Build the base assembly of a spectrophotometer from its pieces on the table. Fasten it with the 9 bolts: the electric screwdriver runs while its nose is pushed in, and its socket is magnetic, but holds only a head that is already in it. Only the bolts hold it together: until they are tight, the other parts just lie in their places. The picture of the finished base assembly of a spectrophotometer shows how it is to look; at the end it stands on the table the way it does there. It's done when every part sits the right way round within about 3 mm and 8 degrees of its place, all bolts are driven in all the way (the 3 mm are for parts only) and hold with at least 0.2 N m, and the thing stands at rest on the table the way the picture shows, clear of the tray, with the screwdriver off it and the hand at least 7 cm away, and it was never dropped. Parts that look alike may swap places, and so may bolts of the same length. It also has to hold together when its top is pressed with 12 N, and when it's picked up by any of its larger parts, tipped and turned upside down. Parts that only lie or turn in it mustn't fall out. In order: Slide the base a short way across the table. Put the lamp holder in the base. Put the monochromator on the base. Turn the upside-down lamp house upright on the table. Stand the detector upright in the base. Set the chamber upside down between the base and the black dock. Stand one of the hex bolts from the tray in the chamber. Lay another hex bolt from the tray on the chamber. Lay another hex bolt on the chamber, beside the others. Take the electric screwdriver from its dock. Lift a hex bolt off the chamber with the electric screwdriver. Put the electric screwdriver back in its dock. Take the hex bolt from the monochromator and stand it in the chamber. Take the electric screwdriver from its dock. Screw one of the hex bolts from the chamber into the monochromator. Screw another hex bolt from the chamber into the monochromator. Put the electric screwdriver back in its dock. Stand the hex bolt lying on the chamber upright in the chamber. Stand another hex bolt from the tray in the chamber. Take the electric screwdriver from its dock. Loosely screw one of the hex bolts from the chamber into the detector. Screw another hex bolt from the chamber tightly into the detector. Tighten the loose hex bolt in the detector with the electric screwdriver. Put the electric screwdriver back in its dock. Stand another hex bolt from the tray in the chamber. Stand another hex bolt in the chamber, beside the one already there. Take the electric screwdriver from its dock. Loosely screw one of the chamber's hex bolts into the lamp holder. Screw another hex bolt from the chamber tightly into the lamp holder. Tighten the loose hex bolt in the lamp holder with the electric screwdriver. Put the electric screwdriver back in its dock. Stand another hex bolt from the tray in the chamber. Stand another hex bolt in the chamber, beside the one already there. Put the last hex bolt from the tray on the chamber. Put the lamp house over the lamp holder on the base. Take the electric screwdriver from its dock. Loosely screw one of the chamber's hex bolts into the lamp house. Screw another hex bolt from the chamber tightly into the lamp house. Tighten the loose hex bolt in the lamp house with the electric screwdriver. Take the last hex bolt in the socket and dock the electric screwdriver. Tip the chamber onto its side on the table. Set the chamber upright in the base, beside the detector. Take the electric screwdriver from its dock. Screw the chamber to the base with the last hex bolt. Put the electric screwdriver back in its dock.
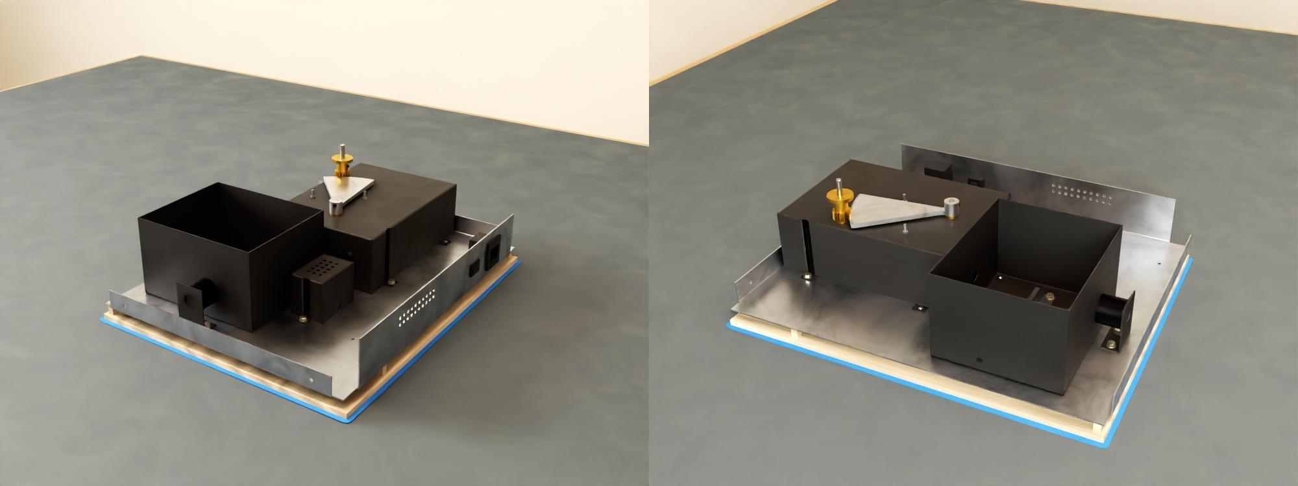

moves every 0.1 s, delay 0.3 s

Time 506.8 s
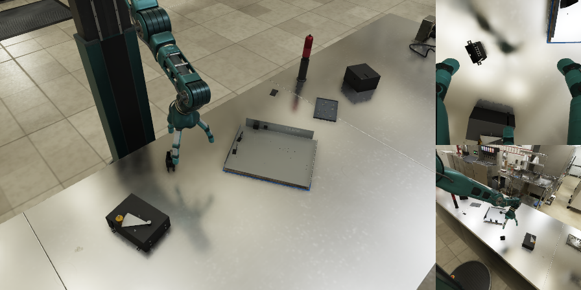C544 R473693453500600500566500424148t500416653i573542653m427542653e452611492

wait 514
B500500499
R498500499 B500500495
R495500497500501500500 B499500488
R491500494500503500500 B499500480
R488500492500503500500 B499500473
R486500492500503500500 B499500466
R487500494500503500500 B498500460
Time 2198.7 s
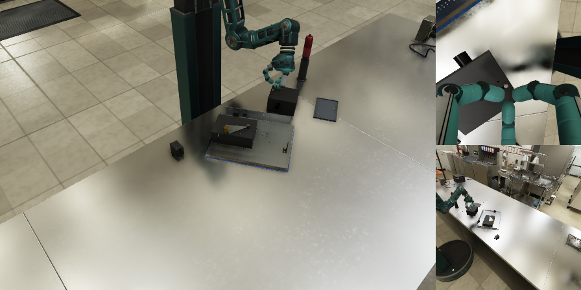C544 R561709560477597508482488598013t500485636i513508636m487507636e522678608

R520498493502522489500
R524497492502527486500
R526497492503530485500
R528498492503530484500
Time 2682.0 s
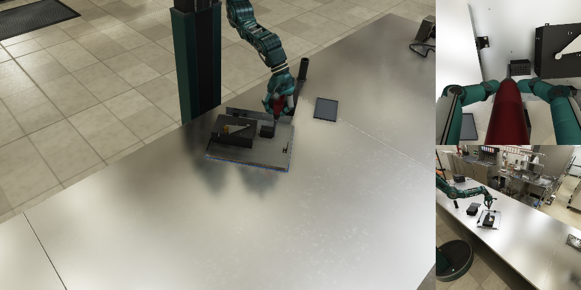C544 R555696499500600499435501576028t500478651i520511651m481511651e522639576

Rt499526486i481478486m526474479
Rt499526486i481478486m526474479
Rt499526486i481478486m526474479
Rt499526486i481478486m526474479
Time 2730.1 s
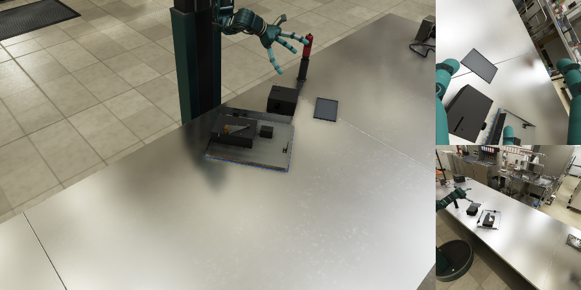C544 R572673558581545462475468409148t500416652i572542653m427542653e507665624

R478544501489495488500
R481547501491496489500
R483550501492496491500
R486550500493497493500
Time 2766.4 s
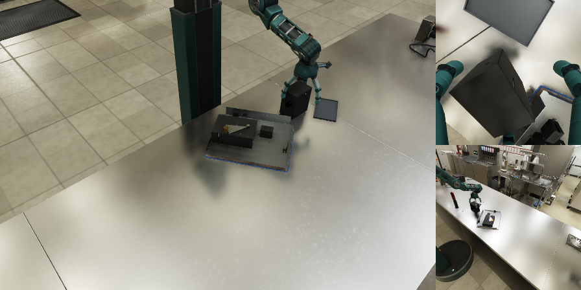C544 R587707541500600499467499406140t500422653i568539653m432539653e543625573

hold
hold
hold
hold
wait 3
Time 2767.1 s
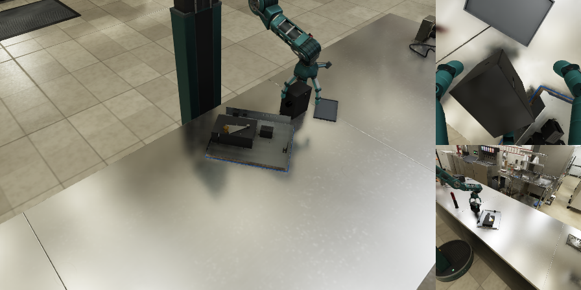C544 R587707541500600499467499406140t500422653i568539653m432539653e543625573

hold
hold
hold
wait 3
R500497500
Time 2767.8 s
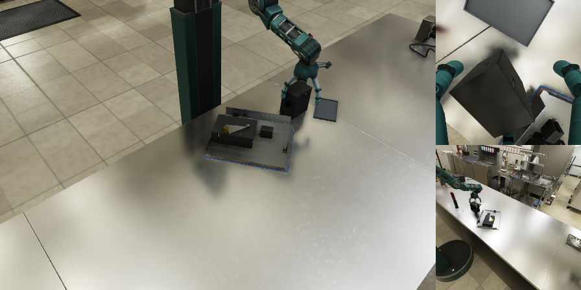C544 R587707541500600499467499406140t500422653i568539653m432539653e543625573

R500493500
R500485500499499500500
R500477501t500499500i501500500
R497475503498500498500
R493478506495501494500m499501500
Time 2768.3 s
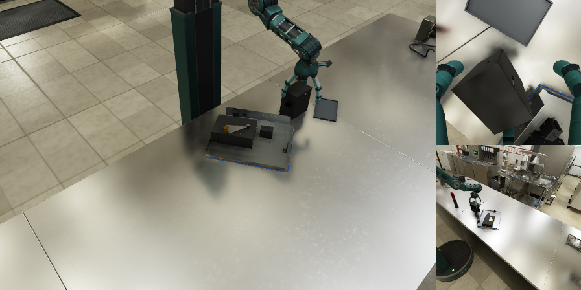C544 R587703541500600499467499406140t500422653i568539653m432539653e542626575

R489486511491501491500t500499500i501501500
R486494514489502488500
R485500514488502486500t500498500i502501500m498501500
R486503513488501486500t500499500i501500500m499500500
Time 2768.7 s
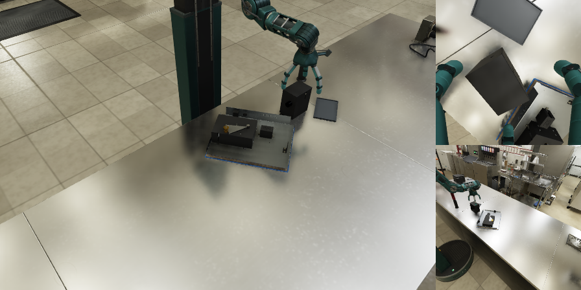C544 R585694543508599491466494406143t500420653i569540653m431540653e534635585

R488505512488500485500t500497500i502501500m498501500
R489507510489500485500t500499500i500500499m500500499
R490508508489500485500t500498500i501501500m499501500
R491508506489500485500
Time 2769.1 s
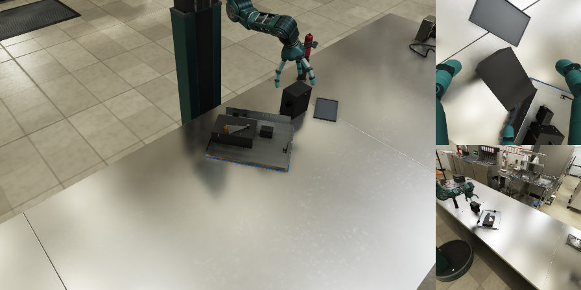C544 R579695549528592473463484409147t500418652i571541653m429541653e519644602

R491510505489500485500
R492510505489500485500
R493511504488499485500
R493511503488499485500
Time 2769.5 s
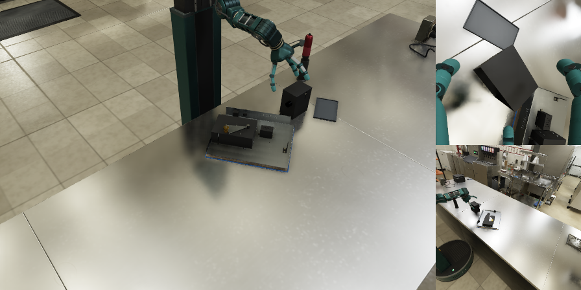C544 R576698551547578458458478412148t500416652i572542652m428542653e509646617

R494512503488499486500
R495512504487500486500
R495511504486500487500
R494510505486500487500
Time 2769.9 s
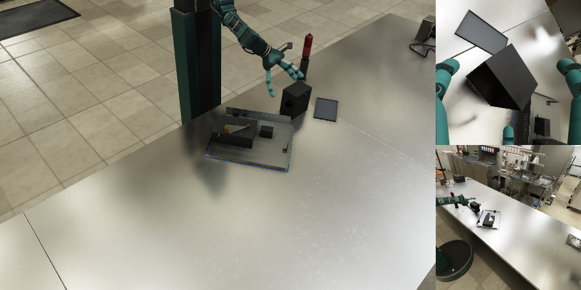C544 R574702552562558447454472416148t500416652i572542652m428542653e505645626

R495508505485501488500
R496507507485502489500
R496506509485503490500
R496504510484504491500
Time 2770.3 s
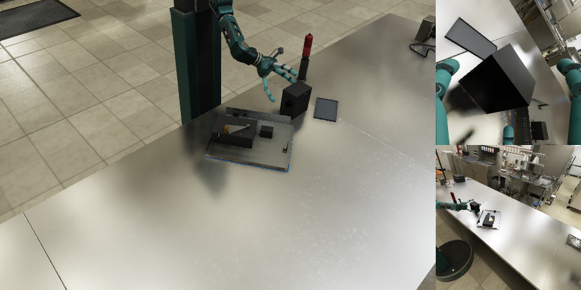C544 R572706554570533436447464423148t500416652i572542653m428542653e504645630

R497502510484505492500
R497500510485505493500
R498500509487504494500
R498500507490503496500
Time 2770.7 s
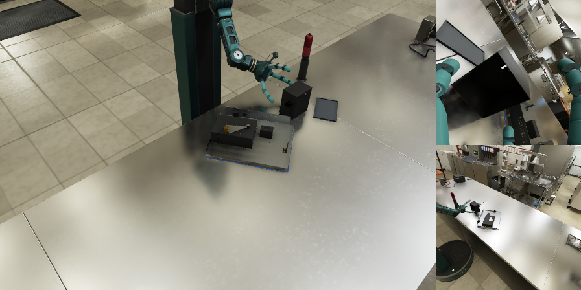C544 R570707558569508428437455436148t500416652i572542653m428542653e504645629

R499500504494502497500
hold
hold
hold
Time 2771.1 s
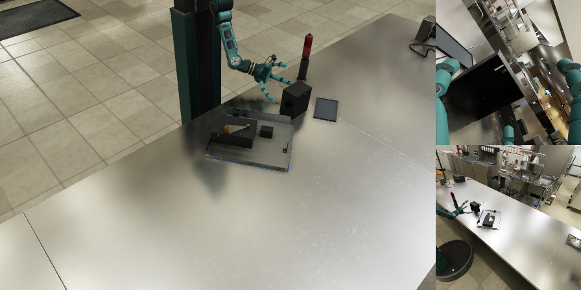C544 R569707561565492424431451446148t500416652i572542653m428542653e505645625

hold
R499500500
R499503500
R500509500e500509500
R501516500e499518502
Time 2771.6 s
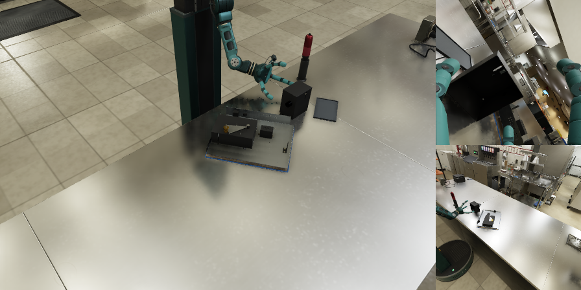C544 R569707561565492424431451447148t500416652i572542653m428542653e505646625

R500520500e498522503
R500519500e499519502
R500513500e499513501
hold
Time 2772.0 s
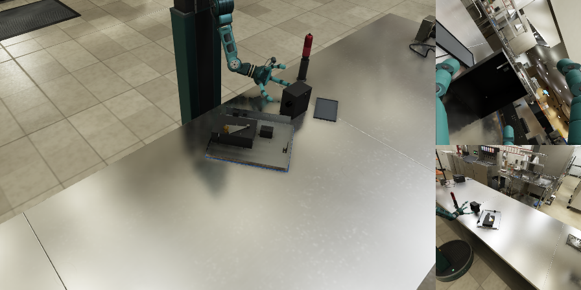C544 R569712561565492424431451447148t500416652i572542653m428542653e505652625

hold
hold
hold
hold
